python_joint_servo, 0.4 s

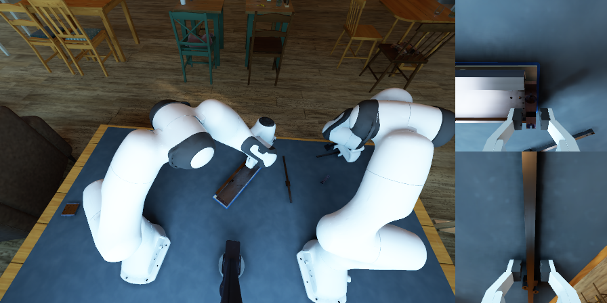R joints -7 38 -11 117 14 25 -136, 613 -554 16, 1 -2 -100, 95 30 0, 23. L joints 48 42 -2 104 3 34 -80, 504 -104 38, -1 0 -100, 83 -56 0, 21. Camera -87 7 904, 58 5 -81, 9 -100 0
right.servo_j([-0.121, 0.669, -0.197, 2.044, 0.249, 0.436, -2.381])
right.gripper.move(0.023)
left.servo_j([0.838, 0.725, -0.032, 1.820, 0.049, 0.601, -1.396])
left.gripper.move(0.021)

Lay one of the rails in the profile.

right.servo_j([-0.122, 0.670, -0.196, 2.045, 0.250, 0.435, -2.381])
right.gripper.move(0.000)
